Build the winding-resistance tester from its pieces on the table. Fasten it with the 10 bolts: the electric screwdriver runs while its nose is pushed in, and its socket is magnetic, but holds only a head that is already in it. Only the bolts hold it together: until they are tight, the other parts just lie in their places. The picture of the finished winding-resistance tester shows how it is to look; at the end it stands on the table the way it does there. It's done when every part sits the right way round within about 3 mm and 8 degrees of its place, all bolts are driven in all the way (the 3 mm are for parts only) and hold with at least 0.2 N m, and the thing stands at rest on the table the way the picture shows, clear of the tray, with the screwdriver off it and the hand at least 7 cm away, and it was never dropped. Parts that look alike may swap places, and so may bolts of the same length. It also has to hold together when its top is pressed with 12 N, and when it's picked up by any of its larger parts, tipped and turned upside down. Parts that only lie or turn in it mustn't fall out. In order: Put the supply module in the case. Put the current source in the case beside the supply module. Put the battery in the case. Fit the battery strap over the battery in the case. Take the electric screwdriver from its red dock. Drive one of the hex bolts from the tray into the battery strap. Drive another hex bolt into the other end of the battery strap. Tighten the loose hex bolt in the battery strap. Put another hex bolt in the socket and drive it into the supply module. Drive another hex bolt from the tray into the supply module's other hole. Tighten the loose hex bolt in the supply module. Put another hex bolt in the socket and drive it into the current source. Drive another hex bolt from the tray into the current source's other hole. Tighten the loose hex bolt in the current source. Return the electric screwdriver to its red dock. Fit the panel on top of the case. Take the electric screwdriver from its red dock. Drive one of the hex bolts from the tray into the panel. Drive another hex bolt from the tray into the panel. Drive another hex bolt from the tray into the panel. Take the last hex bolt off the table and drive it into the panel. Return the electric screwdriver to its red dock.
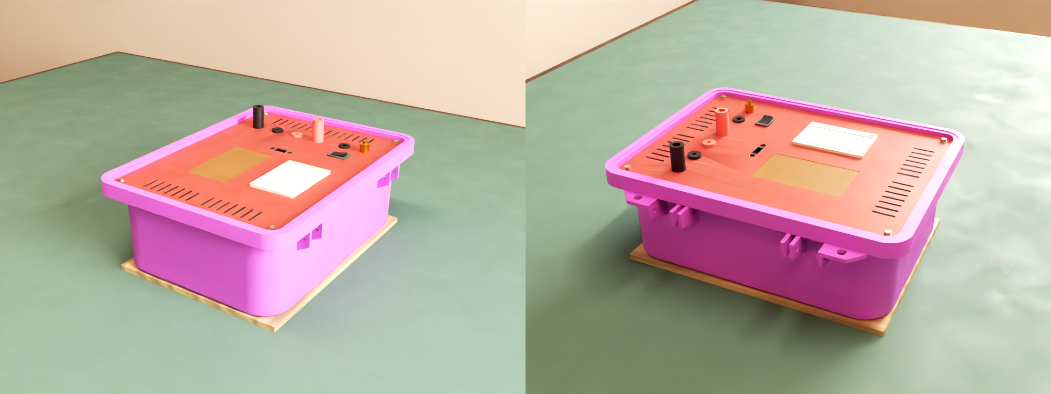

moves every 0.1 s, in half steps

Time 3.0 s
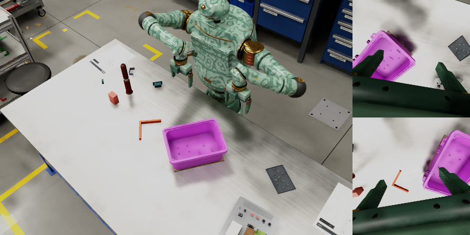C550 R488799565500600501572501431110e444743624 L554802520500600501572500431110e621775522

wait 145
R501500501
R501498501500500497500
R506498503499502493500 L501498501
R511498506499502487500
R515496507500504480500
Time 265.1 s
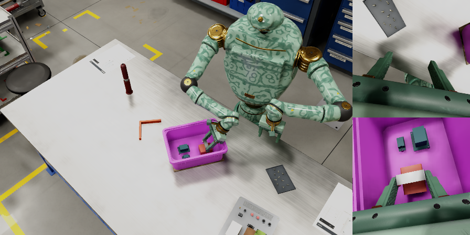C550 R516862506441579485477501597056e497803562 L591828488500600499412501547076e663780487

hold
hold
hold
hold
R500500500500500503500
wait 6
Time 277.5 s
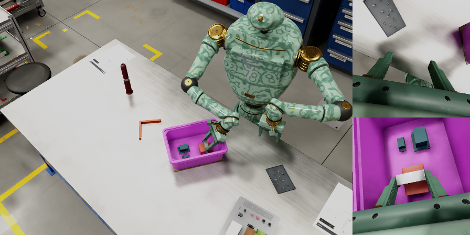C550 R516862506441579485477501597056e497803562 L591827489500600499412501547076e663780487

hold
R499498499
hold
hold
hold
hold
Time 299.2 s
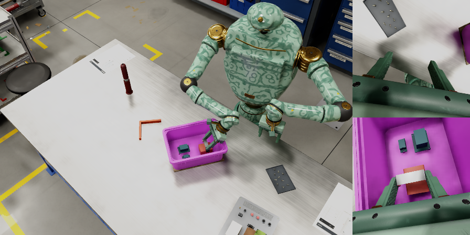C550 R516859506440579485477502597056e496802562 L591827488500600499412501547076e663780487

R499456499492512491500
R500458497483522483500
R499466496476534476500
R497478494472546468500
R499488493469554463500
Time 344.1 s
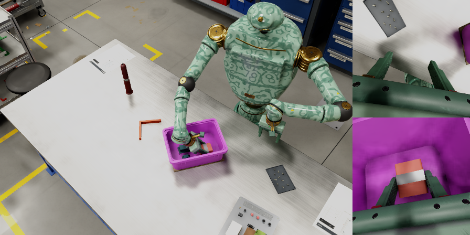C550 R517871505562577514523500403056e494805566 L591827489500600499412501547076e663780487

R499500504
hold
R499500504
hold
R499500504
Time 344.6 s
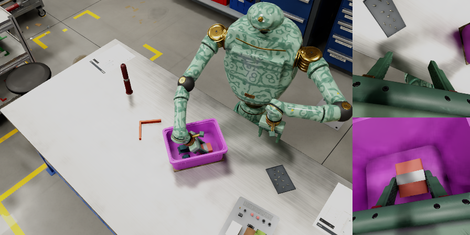C550 R516871506562577514523499403056e493805567 L591827488500600499412501547076e663780487

hold
R499502501
hold
hold
hold
hold
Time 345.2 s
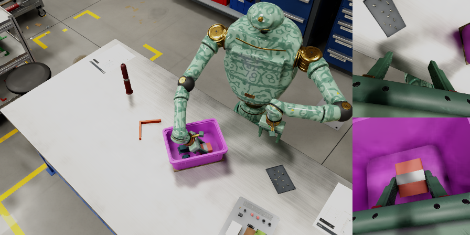C550 R516871506562577514522500403056e493805567 L591827489500600499412501547076e663780487

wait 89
R500502500500500500511
hold
hold
R501498501499500501500
hold
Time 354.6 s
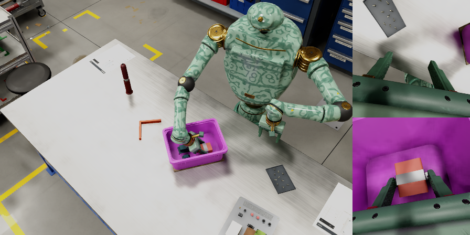C550 R516871506562577514522500403067e493805567 L591827488500600499412501547076e663780487

R501490501
R500480500
R499460501
R500442503
R497426506499498501500
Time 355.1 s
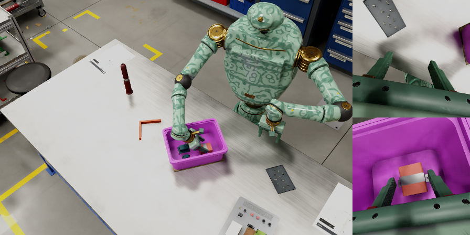C550 R516863506562578514522499402067e488803570 L591827488500600499412501547076e663780487

R496416507497494500500
R489412511490484501500
R483416520480474503500
R468422531470460504500
R454428542462448506500
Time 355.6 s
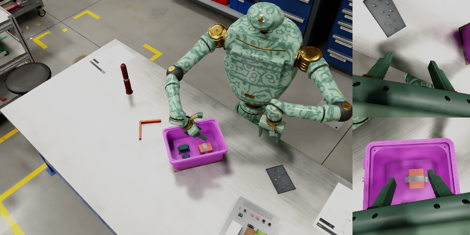C550 R513843510558581513536489407067e477793577 L591827488500600499412500547076e663780487

R443436553460440508500
R437444564460436511500
R434450570460432511500
R431454572463430511500
R428458572466430511500
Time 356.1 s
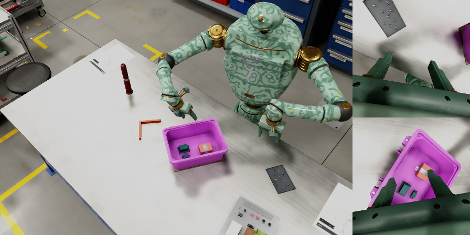C550 R495826528541591509584466458067e466787594 L591827489500600499412500547076e663780487

R427460574469428511500
R424464577473428512500
R422466578474428514500e486488572
R424466577477426514500
R424464574479424515500e492472572
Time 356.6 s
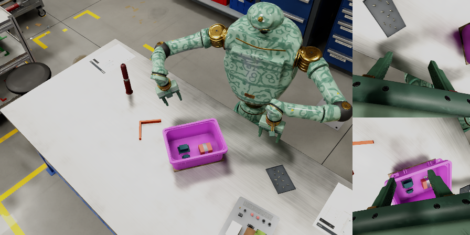C550 R474817548525597506593475528067e461783614 L591827489500600499412500547076e663780487

R422466572481424515500
R422468575484426515500e499468574
R424472577487426515500
R428474575490428515500
R431476575491436514500
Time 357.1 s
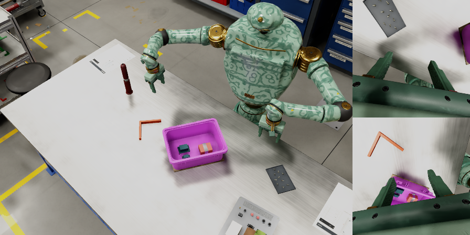C550 R454808568508600502554494584067e462775634 L591827489500600499412501547076e663780487

R431478575493444513500
R432480577496458510500
R432480577498472507500
R429482577500486506500
R428482578
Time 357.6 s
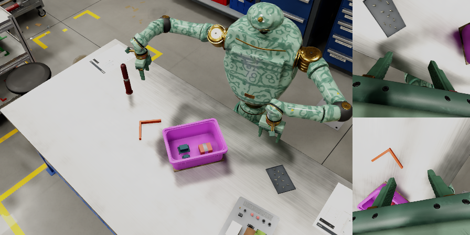C550 R435803588500600500523500597067e467766651 L591827489500600499412500547076e663780487

R428484578
R428486578
R428490578
R429494577
R431500575
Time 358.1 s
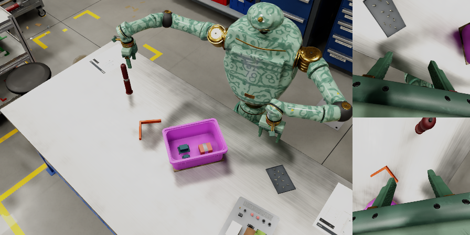C550 R415800609500600499523501597067e469762655 L591827489500600499412501547076e663780487

R431506575
R437516570
R444528560
R457538545
R468542531
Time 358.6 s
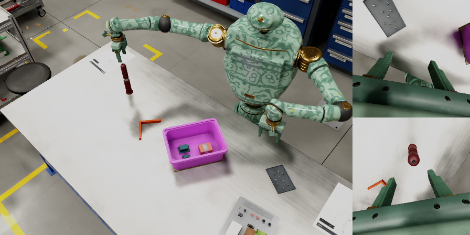C550 R399806627500600499523501597067e466767649 L591827489500600499412501547076e663780487

R481536515
R491526506
R497514500
hold
hold
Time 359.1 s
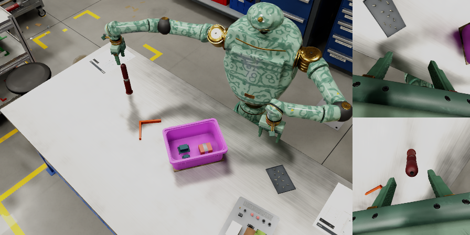C550 R396812629499600500523500597067e465768648 L591827489500600499412501547076e663780487

hold
hold
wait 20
R501500501500500500503
R501504501
R503510500500498500492
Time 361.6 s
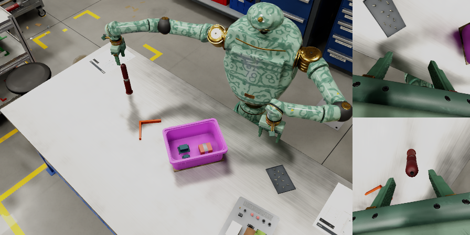C550 R396812629499600500523500597070e465768648 L591827489500600499412501547076e663780487

R503518500
R503526503
R504530501
R506532500
R504532501
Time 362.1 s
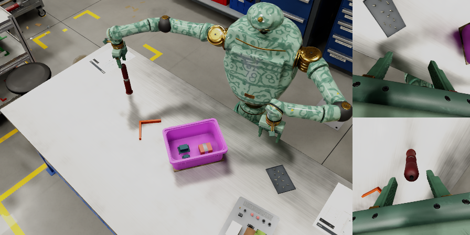C550 R397819629499600500522500598062e466767650 L591827489500600499412501547076e663780487

R501532501499500501503
R500534500
R500536500500500500497
R500540500
R503542500
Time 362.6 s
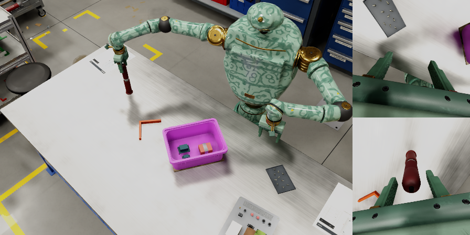C550 R397829629499600500522500598060e466768650 L591827489500600499412501547076e663780487

R503538500
R501528501
R501518501
R500510500
hold
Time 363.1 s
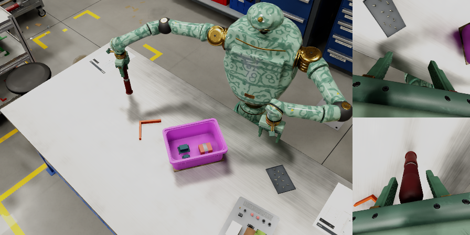C550 R398837629499600500522500598060e466770650 L591827489500600499412501547076e663780487

hold
R501498501500500500462
hold
hold
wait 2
R500496500
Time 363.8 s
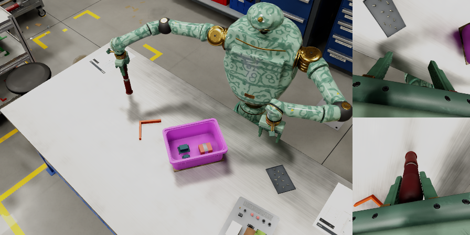C550 R398837629499600500522500598035e466770650 L591827489500600499412501547076e663780487

R500492500
R501480501
R501464501
R501450501
R500442500
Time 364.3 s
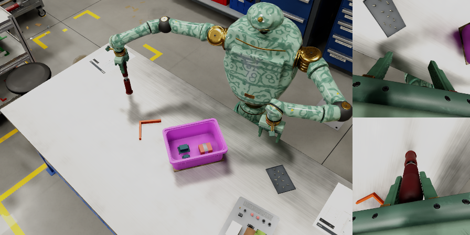C550 R398831629499600500522500598035e466768651 L591827489500600499412501547076e663780487

R503436500
R503430500
R501428501
R500430500
R500438500
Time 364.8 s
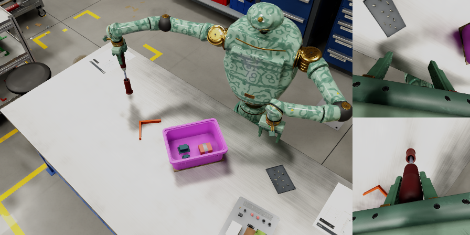C550 R398813629499600500522500598035e466766650 L591827489500600499412501547076e663780487

R501448499
R501462499
R500476500
R501488501
hold
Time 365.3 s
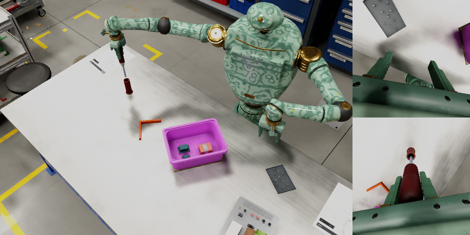C550 R397804629499600500522500598035e465768647 L591827489500600499412501547076e663780487

hold
hold
hold
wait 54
L504500499500498500505
L510506493500494500500
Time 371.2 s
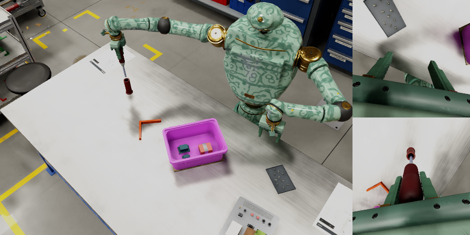C550 R398804629499600500522500598035e465767648 L592828488500600499411501546076e664780487

L517516480497486500510
L527528465494474500500
L536540451493466498521
L545550440492458500500
L552556433492452500509
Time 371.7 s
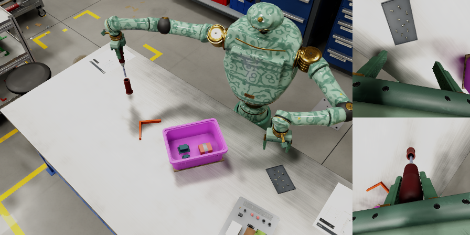C550 R398804629499600500522500598035e465767648 L600838476502600494401503517106e670784490

L556558432490450501500
L553560434490450501504
L546566444490456501500
L536568457491462503500
L525562471491472503500
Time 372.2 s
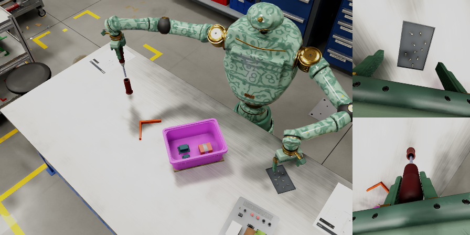C550 R398804629499600500522500598035e465767648 L612856461505599488403502476110e677790494

L514550480494484503500
L506536492497492500500
L501522499
L500510500
hold
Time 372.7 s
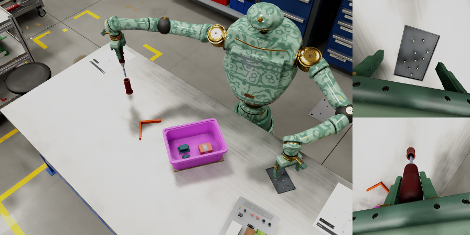C550 R398804629499600500522500598035e465767648 L614863459505599487404501471110e676794495

hold
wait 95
L500498500500498503489
L496498493503492503500
L490498484506482506460
L481498474511466511460
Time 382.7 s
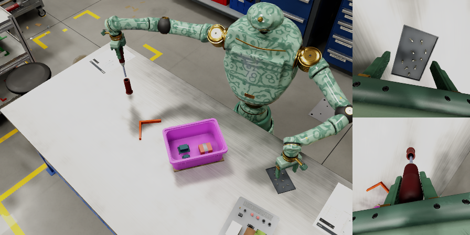C550 R398804629499600500522500598035e465767648 L612863458504599489407499464069e675794495

L476500467515454513460
L479508467520446514460
L486518471520444514479
L495530483517454512500
L502534493513468507500
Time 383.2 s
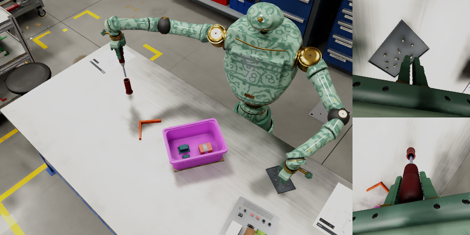C550 R398804629499600500522500598035e465767648 L608867450493600505433499426007e667797493

L504528499506484503500
L504520501501494501500
L501510501
hold
hold
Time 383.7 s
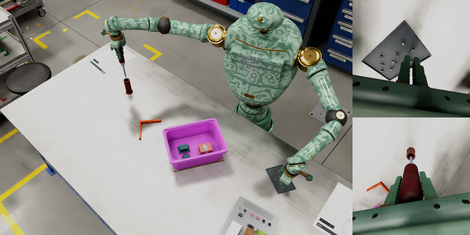C550 R398804629499600500522500598035e465767648 L608871450491599508439500421007e665799493

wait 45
L501502501
L501506501
L501510501
L500516500
L500520500
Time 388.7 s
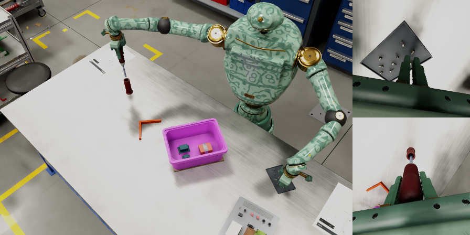C550 R398804629499600500522500598035e465767648 L608874450491599508439500421007e665800494

L500520503
L500518503
L501514501
L503510500
L503506500
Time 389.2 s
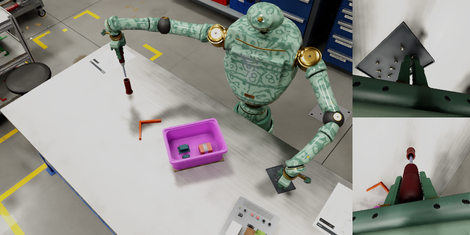C550 R398804629499600500522500598035e465767648 L608878450491599508439500421007e664802494

L503508500
R501496499
L503508500500500500493
hold
hold
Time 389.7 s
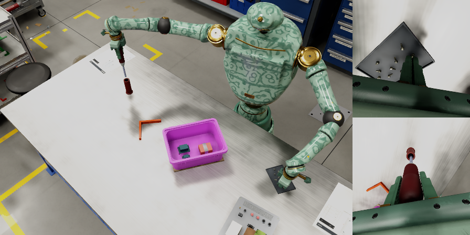C550 R398804629499600500522500598035e465768647 L608878450491599507439500421002e664802494

hold
L500504500
L500494500
L499480501500496500500
L497464503504488501500
L493456510507478504500
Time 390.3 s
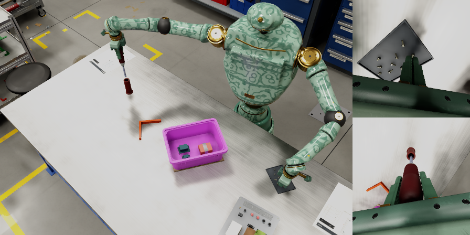C550 R398804629499600500522500598035e465768647 L608874450490599508442501419002e665800494

L486454514511462506500
L478460518514448506500
L470472524520438506500
L464484529524432507500
L461490532527430508500e504494499
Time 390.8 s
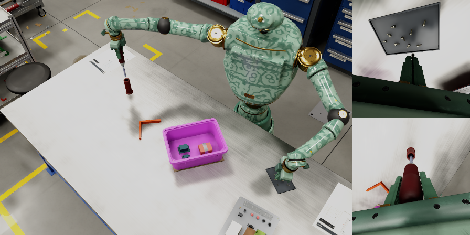C550 R398804629499600500522500598035e465768647 L601865456479597515488512402002e668797493

L461492535528430506500
L460492536530432505500
L461494535531432503500
L463494533534434503500
L463494533537434503500
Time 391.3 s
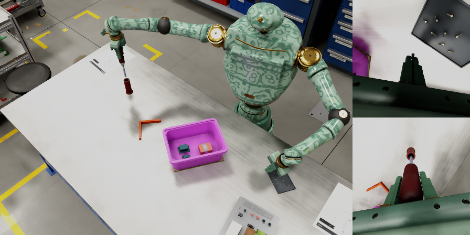C550 R398804629499600500522500598035e465768647 L590863465463590522547539421002e668797493

L461494535538436502500
L461496535541438499500
L460498536542438498500
L461498535544440496500
L461496535547442497500
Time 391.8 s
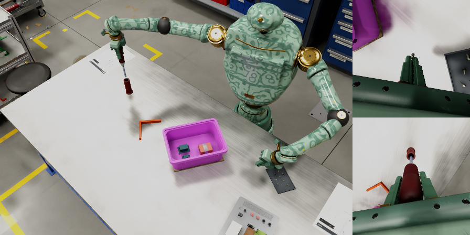C550 R398804629499600500522500598035e465768647 L579863475449581530579558479002e668799494

L461496532550444497500
L461496532550444497500
L463496531550446494500e492502500
L461494532554448492500
L461492532555450491500
